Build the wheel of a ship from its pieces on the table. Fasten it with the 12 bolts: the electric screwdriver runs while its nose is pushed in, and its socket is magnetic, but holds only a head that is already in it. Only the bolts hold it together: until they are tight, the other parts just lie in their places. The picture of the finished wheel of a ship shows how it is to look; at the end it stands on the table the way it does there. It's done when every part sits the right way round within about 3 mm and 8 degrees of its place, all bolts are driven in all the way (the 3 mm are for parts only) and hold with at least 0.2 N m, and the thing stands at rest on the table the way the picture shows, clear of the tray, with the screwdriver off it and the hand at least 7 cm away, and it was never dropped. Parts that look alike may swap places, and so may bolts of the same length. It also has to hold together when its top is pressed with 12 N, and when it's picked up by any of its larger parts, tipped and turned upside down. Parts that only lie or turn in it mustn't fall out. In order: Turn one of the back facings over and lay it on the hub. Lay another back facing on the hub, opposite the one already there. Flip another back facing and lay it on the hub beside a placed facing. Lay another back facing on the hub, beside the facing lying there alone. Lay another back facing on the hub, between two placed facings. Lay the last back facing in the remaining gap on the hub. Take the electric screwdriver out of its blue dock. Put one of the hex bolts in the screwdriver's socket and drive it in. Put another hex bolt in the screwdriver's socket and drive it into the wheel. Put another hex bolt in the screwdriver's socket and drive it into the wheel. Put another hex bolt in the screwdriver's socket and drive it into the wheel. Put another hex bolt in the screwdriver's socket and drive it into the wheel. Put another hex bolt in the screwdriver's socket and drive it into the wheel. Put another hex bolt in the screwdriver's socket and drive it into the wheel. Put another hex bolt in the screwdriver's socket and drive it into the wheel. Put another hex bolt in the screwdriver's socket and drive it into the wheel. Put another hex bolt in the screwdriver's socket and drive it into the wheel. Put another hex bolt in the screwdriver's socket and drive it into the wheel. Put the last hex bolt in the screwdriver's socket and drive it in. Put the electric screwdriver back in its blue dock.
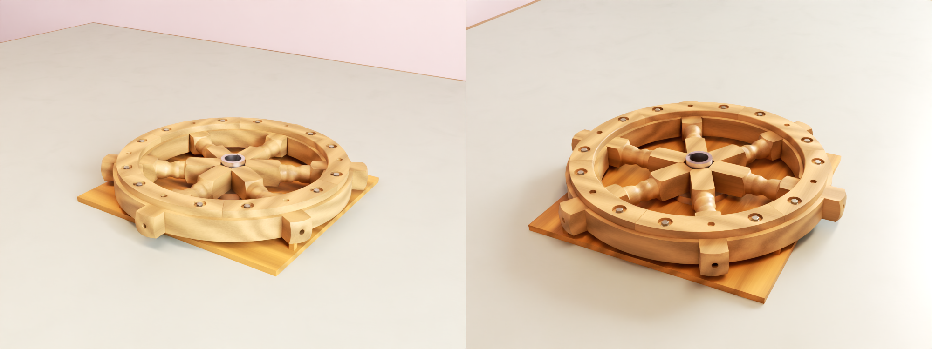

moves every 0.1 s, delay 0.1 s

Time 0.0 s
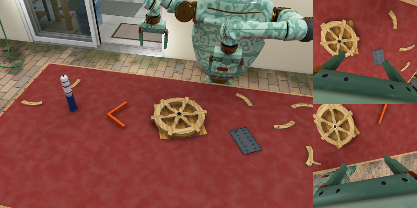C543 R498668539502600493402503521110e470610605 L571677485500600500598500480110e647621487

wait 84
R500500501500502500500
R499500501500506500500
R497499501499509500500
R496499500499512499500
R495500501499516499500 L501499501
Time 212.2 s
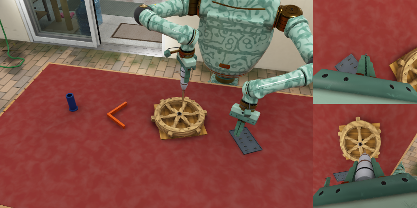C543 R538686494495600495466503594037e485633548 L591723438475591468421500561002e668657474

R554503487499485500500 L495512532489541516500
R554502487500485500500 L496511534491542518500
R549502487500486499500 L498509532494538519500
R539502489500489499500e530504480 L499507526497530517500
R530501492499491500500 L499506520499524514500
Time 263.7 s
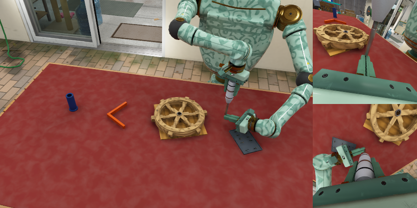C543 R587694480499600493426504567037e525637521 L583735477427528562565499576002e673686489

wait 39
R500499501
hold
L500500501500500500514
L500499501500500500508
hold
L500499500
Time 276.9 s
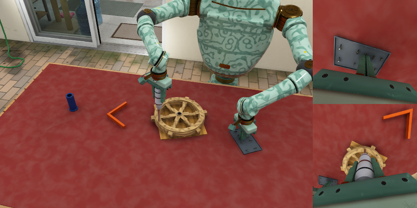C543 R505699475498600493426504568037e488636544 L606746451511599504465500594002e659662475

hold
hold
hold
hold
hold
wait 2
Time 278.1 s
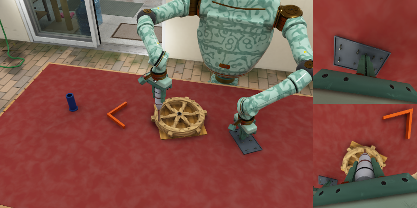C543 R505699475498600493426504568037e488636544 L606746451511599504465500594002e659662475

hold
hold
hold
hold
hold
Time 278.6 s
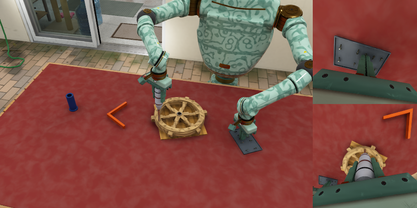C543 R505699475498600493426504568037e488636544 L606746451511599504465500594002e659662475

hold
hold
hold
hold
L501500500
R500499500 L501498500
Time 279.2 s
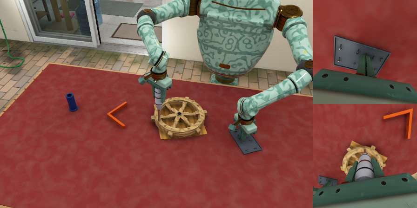C543 R505699475498600493426504568037e488636544 L606746451511599504465500594002e659662475

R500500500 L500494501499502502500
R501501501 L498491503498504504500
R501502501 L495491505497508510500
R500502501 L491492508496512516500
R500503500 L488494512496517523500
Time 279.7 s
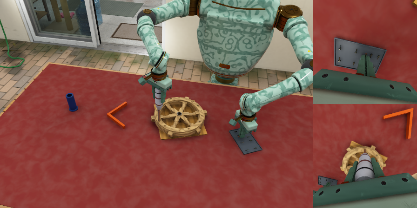C543 R505700475498600493426504568037e489637544 L604743452497600500476500597002e667661475

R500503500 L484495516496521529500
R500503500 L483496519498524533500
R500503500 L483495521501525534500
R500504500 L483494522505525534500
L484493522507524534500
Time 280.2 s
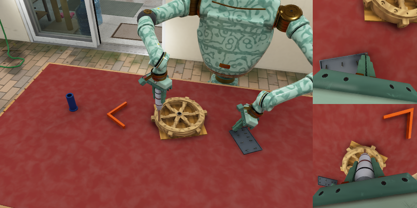C543 R506700475498600493426503568037e489637544 L594741461451587508514498599002e684667481

L486492522510524533500
L488492523512524532500
L488491522513522529500
L490491519514519525500
L493492514512515518500
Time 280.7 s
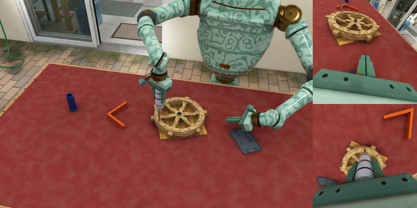C543 R506700475498600493426503568037e489637544 L585737474425540552557499582002e679683489

R500504500 L496494510508510512500
L498496506504505506500
hold
hold
hold
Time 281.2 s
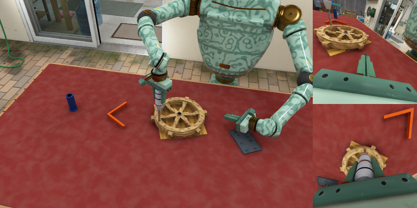C543 R506701475498600493426503568037e489637544 L583735477426527562564500577002e674686489

R499503501
R499503500
R499504500 L500500500
hold
hold
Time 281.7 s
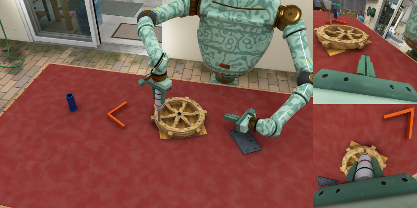C543 R505701475498600493426503568037e489637544 L583735477426527562564500577002e674686489

hold
hold
R500504501
hold
R500504500
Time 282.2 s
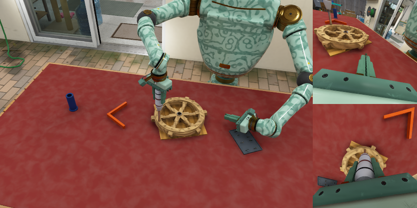C543 R506701475498600493426504568037e489638544 L583735477426527562564500577002e674686489

R499504500
R500505500
hold
hold
hold
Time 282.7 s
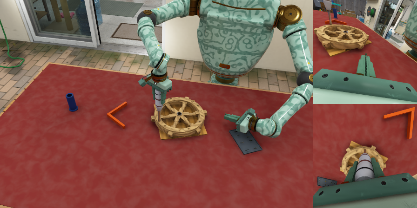C543 R506702475498600493426503568037e489638544 L583735477426527562564500577002e674686489

hold
hold
hold
hold
hold
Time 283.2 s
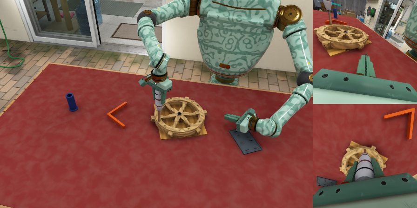C543 R506702475498600493426503567037e489638544 L583735477426527562564500577002e674686489

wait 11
R499503501
R499502501499499500500
R500501501500497501500
R500497500500497501500
R500493500500497500500
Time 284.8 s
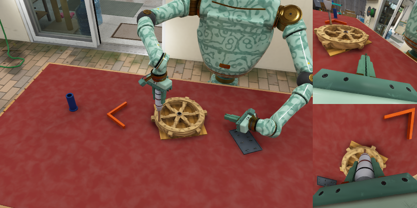C543 R506701475498600493425503566037e489637544 L583735477426527562564500577002e674686489

R499494501
R500494501
hold
hold
hold
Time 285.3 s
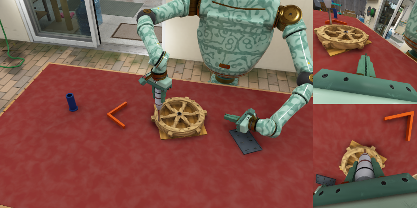C543 R505700475498600492423504564037e488636544 L583735477426527562564500577002e674686489

hold
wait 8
R501497501
R501494501
R505490501
R512488502
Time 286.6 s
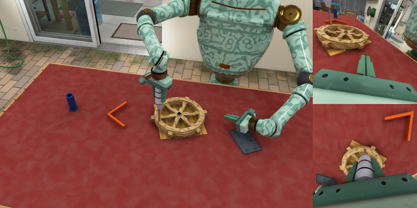C543 R506698475498600492423504564037e488636544 L583735477426527562564500577002e674686489

R524489503
R535490504500501500500e506499494
R544491504
R549494504
R552496505
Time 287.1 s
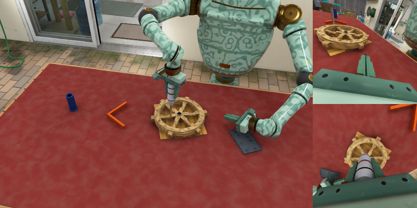C543 R522694476498600492424503565037e491634542 L583735477426527562564500577002e673685489

R552497506500501500500
R552496506
R552496506500501499500
R553495506500501499500
R553494507
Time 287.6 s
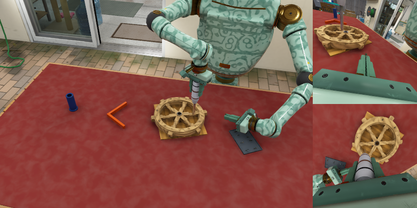C543 R550693478498600493425504566037e500634534 L583735477426527562564500577002e673685489

R552493506500501500500
R551493505e531502483
R548495505
R542497506
R533497504
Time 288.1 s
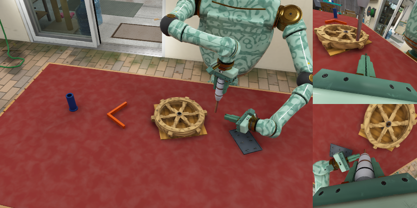C543 R577691481498600493426503567037e516634525 L583736477426527562564500577002e673686489

R523497503500501500500
R514498502
hold
hold
hold
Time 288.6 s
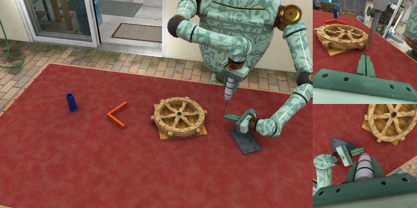C543 R585691482498600493427503568037e524634522 L583735477426527562564500577002e673686489

hold
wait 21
R501499500
R503500499
R504502498
R504503498
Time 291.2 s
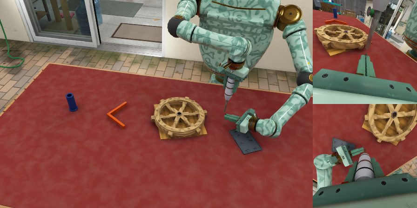C543 R586691481498600493427503568037e524634521 L583735477426527562564500577002e673686489

R503503498
R502502499 L500499500
R502502500
R501502501
R501501501
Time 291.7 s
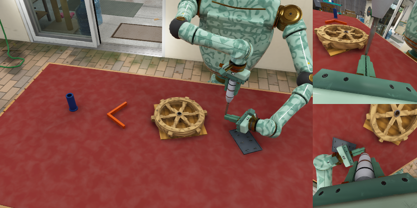C543 R587693480498600493427503568037e526636521 L583735476426527562564500577002e673686489

R500500501499501500500 L500499501
R500500500499509500500
R500500500500519500500
R501500500500525500500
R501500501500526500500
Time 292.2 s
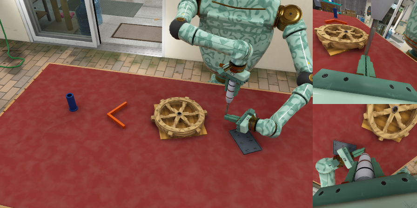C543 R587694480497600493436503577037e526637521 L583736477426528562564500577002e673686489

R501500502499526500500
R500500503499526499500e497510501
R499500502500526499500
R498500500500526499500
R500500499500526500500
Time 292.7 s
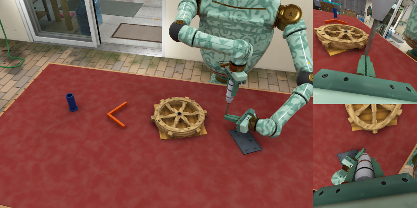C543 R588694479495600495480504598037e526640521 L583735477427528562564500577002e673685489

R501500499500526500500
R501500501500525500500
R501500503499523500500
R500500502499506500500
R499500501500485500500
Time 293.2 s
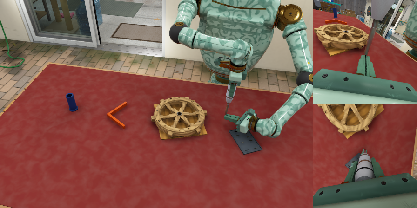C543 R588694478493600498526504596037e526642521 L583736477426528562564500577002e673685489

R499500500501474500500
R500500500500473500500e501498499
R501500500500473500500
R502501501500472500500
R501500501500472500500
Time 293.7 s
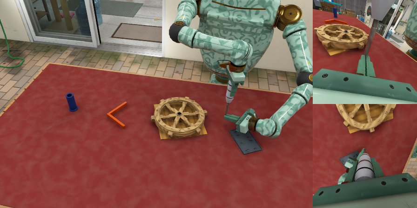C543 R588694479495600496487504599037e526640521 L583736477426528562564500577002e673686489

R500500502500472500500
R499500501500473500500
R500500501500474500500
R500500501500473500500
R501500501499474500500
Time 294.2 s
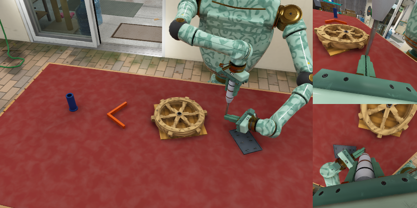C543 R588694480497600494441504580037e526637521 L583736477426528562564500577002e673686489

hold
R500501500500500500500
hold
R500501501500503500500
R500499501
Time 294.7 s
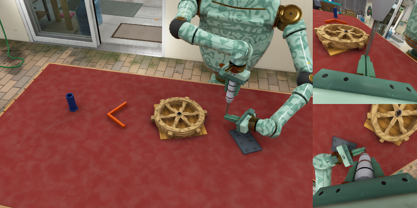C543 R587694480499600493426504567037e526636521 L583736476426528562564500577002e673685489

R500498501
hold
hold
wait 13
R501499500
R501498500
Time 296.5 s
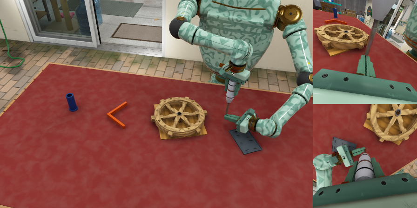C543 R587694480498600493426504568037e526636521 L583735477426528562564500577002e673685489

hold
R500498501
R500497501
hold
hold
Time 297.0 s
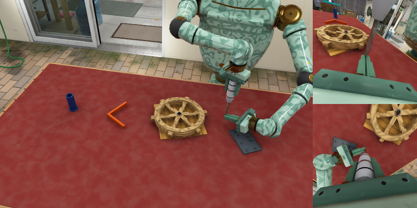C543 R588693480498600493426504568037e526635521 L583735477426527562564500577002e673685489

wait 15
R500498501
hold
R499498502
hold
hold
R500499501e500504500
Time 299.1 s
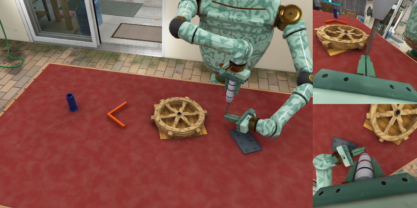C543 R587693481498600493426504568037e526635521 L583735477426527562564500577002e673685489

R500500501
R500500500500503500500
R501500500500513500500
R501499501500522500500
R501499500500525500500
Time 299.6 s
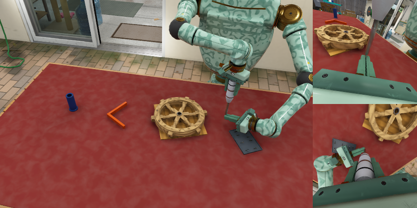C543 R587694480498600493432503573037e526637521 L583735477426528562564500577002e673685489

R500499500500526500500
R499499500500526500500
R499499501499526500500
R500498502499526500500
R501498502499526500500
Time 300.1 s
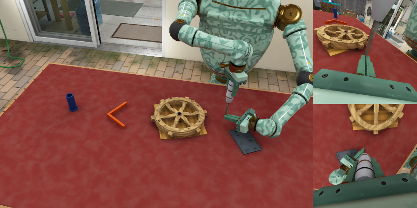C543 R588694479495600495473503596037e526639521 L583735476426527562564500577002e673685489

R501499501500525500500e501509499
R501499500500525500500
R500499499500526500500
R499498500500519500500
R499498502499499500500
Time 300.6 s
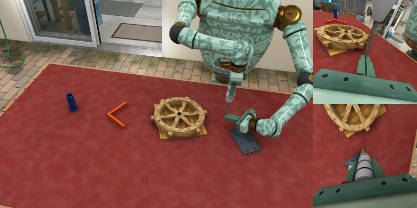C543 R588694478493600498521503598037e526642521 L583735476426527562564500577001e674686489

R500498502499481500500
R501498501500474500500
R501498500500473501500
R501498500500472500500
R500498500500472500500
